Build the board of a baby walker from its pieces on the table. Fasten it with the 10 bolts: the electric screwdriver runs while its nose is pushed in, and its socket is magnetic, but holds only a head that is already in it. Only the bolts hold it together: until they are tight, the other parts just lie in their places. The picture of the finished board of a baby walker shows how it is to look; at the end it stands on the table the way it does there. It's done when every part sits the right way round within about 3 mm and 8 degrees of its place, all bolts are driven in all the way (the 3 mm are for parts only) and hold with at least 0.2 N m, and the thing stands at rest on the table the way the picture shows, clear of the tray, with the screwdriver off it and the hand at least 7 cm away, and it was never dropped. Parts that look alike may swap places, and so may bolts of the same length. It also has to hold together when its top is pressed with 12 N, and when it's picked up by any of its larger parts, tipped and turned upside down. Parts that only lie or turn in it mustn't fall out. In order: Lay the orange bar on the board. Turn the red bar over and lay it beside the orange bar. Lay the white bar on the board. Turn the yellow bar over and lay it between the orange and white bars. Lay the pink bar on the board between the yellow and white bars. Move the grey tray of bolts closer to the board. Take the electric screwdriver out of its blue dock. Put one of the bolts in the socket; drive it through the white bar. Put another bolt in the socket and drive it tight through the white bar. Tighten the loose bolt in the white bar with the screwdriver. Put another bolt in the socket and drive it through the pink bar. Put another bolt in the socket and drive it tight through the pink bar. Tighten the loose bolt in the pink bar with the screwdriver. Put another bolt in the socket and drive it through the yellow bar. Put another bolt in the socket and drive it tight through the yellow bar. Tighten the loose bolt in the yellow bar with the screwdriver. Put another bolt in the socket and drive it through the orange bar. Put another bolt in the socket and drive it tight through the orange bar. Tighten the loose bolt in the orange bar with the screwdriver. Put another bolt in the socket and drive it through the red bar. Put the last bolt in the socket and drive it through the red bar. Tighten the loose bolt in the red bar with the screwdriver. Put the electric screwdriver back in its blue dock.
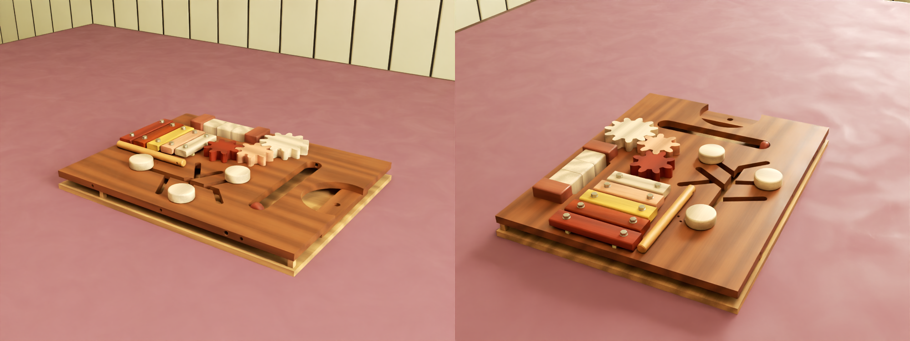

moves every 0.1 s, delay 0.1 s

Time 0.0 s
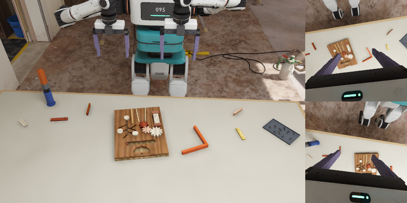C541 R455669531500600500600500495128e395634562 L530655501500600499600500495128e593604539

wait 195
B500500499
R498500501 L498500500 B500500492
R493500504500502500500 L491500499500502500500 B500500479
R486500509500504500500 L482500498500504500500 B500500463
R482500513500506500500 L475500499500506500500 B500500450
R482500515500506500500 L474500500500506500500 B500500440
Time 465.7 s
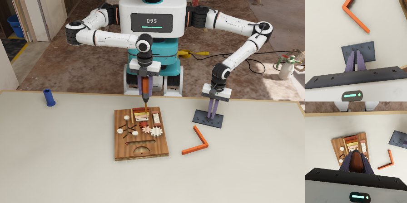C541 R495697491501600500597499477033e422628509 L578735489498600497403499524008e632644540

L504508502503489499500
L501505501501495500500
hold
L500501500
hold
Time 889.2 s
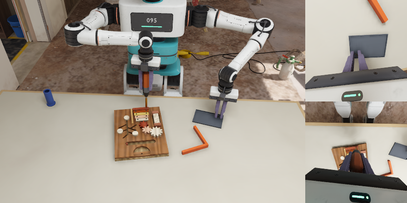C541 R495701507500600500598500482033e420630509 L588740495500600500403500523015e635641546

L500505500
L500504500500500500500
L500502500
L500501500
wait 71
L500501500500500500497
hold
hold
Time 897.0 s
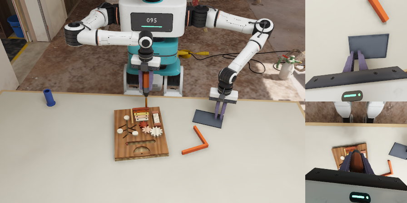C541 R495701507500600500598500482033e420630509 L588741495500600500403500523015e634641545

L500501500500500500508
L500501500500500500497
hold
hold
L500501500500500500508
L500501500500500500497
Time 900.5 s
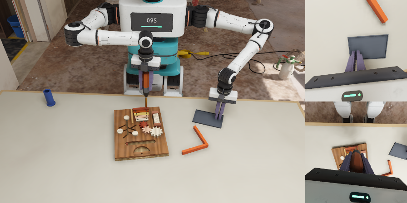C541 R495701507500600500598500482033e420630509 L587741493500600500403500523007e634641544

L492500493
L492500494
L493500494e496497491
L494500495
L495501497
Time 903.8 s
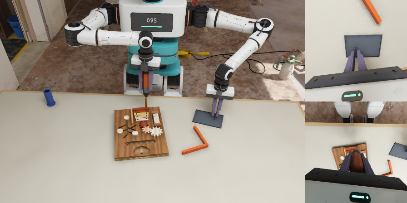C541 R495701507500600500598500482033e420630509 L584738497500600500402500518011e634640545

hold
L500500500500500500497
hold
hold
L500500500500500500508
hold
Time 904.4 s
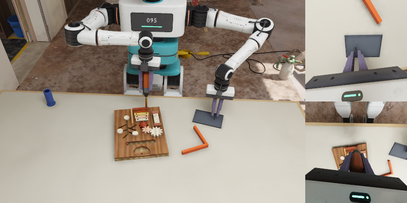C541 R495701507500600500598500482033e420630509 L584738497500600500402500518011e634640545

hold
L500500500500500500497
hold
hold
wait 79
L499501500500498500500
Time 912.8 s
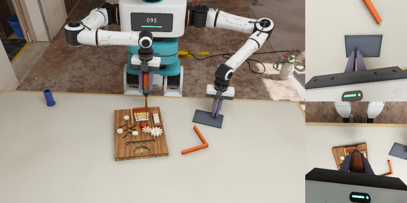C541 R495701507500600500598500482033e420630509 L584738497500600500402500518008e634640545

L499502499500495500500
L499504498500492500500
L498505498500490500500
L498506499499492500500
L499505499499495500500
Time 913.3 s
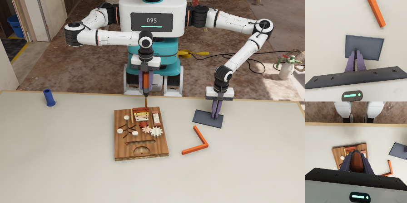C541 R495701507500600500598500482033e420630509 L583740496500600500400500505008e634641543

L500504500
L500503500
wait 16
L500501500500500500497
hold
hold
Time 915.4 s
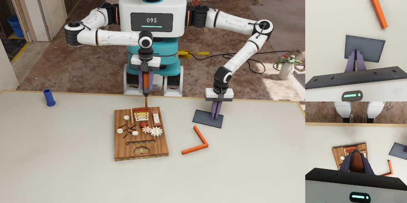C541 R495701507500600500598500482033e420630509 L583741496500600500400500503008e633642543

hold
hold
hold
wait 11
R500498500 L500499500
R500496501 L500496500500501500500
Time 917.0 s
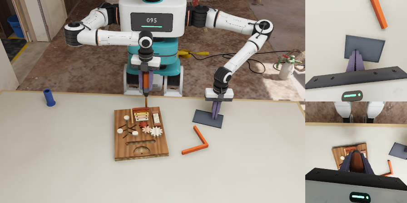C541 R495701507500600500598500482033e420630509 L583741496500600500400500503002e633642543

R502491500 L497490499499506500500
R504485499 L493486499497512501500
R510480495 L488485498495522502500
R518477491500501500500 L484486496492532503500
R528476487 L479487495489538506500
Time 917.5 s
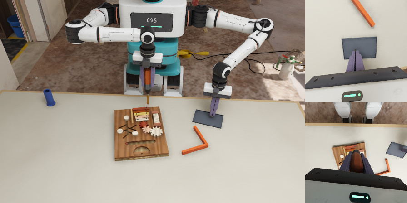C541 R499693505500600500598500481033e425626508 L578734495496600492406499535002e635640546

R535477486499501500500 L474489495488540508500
R541479485499502500500 L472491496487540512500
R543482485 L470492497487540515500
R539486487499501499500 L470493498489537518500
R529490490499501499500 L472495499491532519500
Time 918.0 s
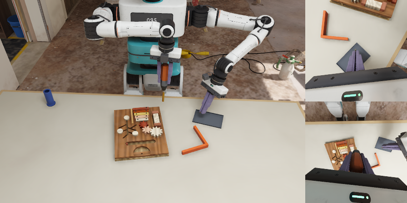C541 R520683497499600500598501478033e447621507 L562729493463592484456498590002e638641554

R521493491 L473495499493528519500
R514496493 L472496500495526520500
R508499495 L472497501497525522500
R504500497500501500500 L470496503499524524500
R501500499500501500500 L468493503500524527500
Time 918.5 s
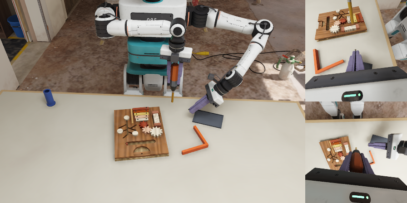C541 R528682494500600500597500477033e455621508 L547727494427569505504497600002e634646546

R500499500 L467491503502522530500
L467489502505518531500
L470490501507513528500
L474492500507509525500
L480494500506506520500
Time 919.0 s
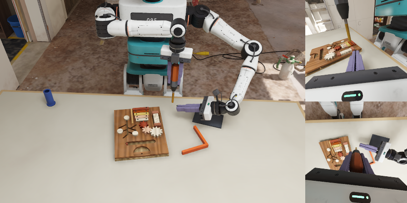C541 R528682494500600500597500477033e455621508 L530722495409521535536499593002e618666528

L487496500504504513500
L494497499503502507500
hold
hold
hold
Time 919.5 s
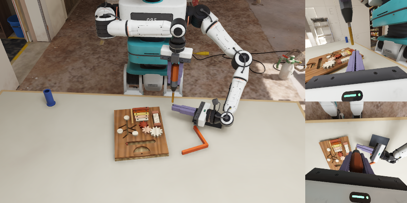C541 R528682494500600500597500477033e455621508 L527721495408507539539499592002e611672525

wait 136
R500499501
R501502502
R502506503
R503509503
R502510503
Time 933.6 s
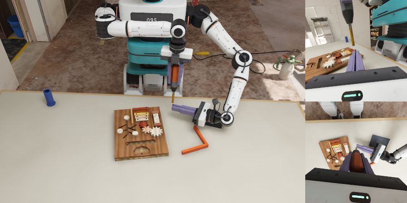C541 R528684495500600500597500477033e455622508 L527721495408507539539499592002e611672525

R501508502
R500506501
R500504500
R500505500 L499498500
R500505501
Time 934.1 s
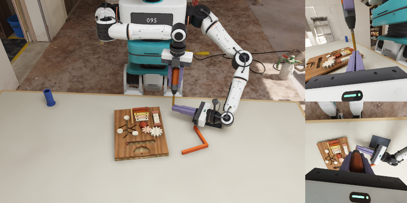C541 R529688495500600500597500477033e455624507 L527721495408508539539499592002e611672525

R500505501
R500505501
R500505500
L499497500500500501496
R501502500
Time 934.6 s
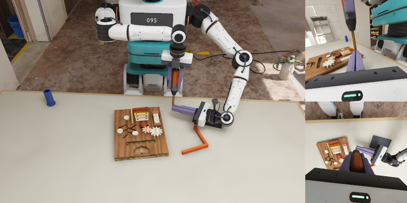C541 R528689496499600500597501477033e455624507 L527721495408508539539499592002e611672525

hold
R501500501 L500497500500500502508
R501499501
R500498500
R500499500
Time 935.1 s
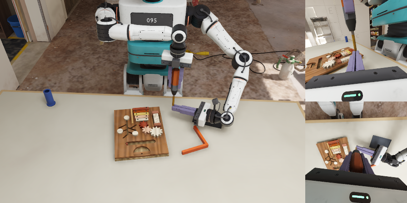C541 R529689496499600500597501477033e455624507 L527721495408508540540500592002e611672525

R500499500
hold
hold
hold
hold
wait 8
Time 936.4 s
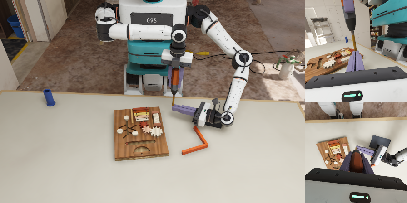C541 R529688496500600500597500477033e455624507 L527721495408507539539500592002e611672525

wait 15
L499500500500500500514
L499500500500500500508
hold
hold
L501500500
L504500499
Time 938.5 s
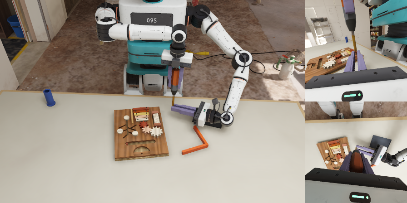C541 R529689496499600500597501477033e455624507 L527720495408507539540500592010e611672525

R499498501 L507499497500499499500
R494497501 L511497497499498497500
R486497502 L515495498498497493500
R476497503 L519492500496495487500
R467499505 L522489504494492482500
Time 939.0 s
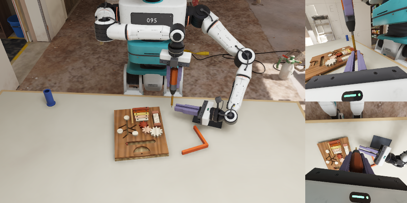C541 R525688496500600500597500477033e449623507 L532719494408515536536499593010e619665529

R459501507e459498500 L524486509493490478500
R454503510 L526485511493489476500
R452504511 L528485510494489475500
R452506510 L528485509496490475500
R452507509 L524486508497491477500
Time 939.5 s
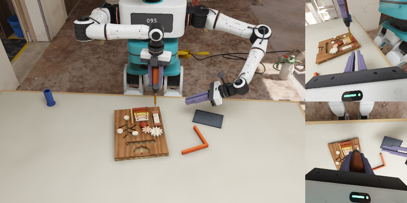C541 R501690501500600499597499477033e424624509 L547712498419557513516500599010e637644552

R455508507 L519488507498493482500
R463508506 L513491505499495487500
R473508504 L508494502500497492500
R484507503e485502507
R492506501
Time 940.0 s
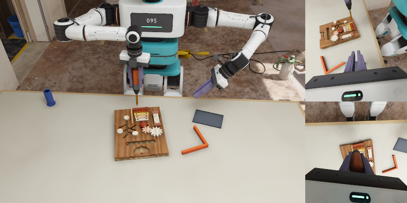C541 R481695504500600500597500477033e407628515 L554706500436577503505500600010e639641560

R497502500
hold
hold
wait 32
R500500501
R501502502
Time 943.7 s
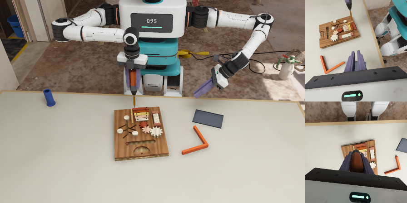C541 R480697504500600500597500477033e406628515 L554707500436577504505500600010e639641560

R501505502
R502505502
R501504501
R500503500
R499501501
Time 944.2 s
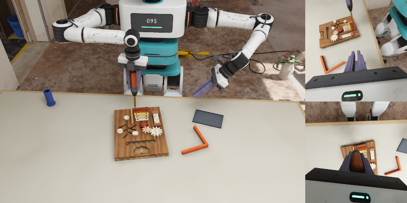C541 R480699505500600500597500477033e406630515 L554707500436577504505500600010e639641560

hold
R500499501
R501499500
R500499499
hold
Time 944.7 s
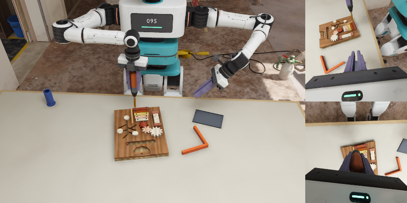C541 R480700505500600500597500477033e406630515 L554707500436577504505500600010e639641560

R499499501
R500499502
R501500501
hold
R500500499
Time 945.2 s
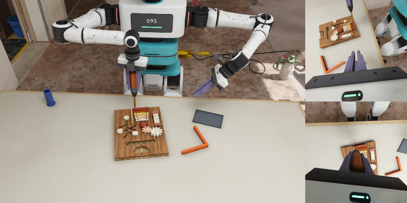C541 R480700506500600500597500477033e406630515 L554707500436577504505500600010e639641560

R500500499
hold
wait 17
R500499500
R500500500
R500501499
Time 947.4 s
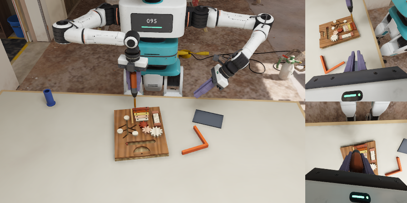C541 R480701505500600500597500477033e406630514 L554707500436577504505500600010e639641560

R499502499
R499501499
R500500499
R500500501
R500500503
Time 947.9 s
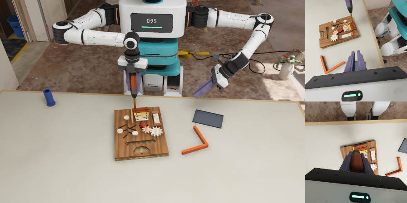C541 R480702505500600500597500477033e406631515 L554707500436577504505500600010e639641560

hold
R502500502
R502499500
R501499499
R500499498
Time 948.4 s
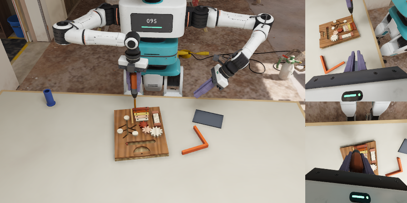C541 R481702505499600500597501477033e407631514 L554707500436577504505500600010e639641559

R498499499
R498499500
R499499501
R501499501
R502499501
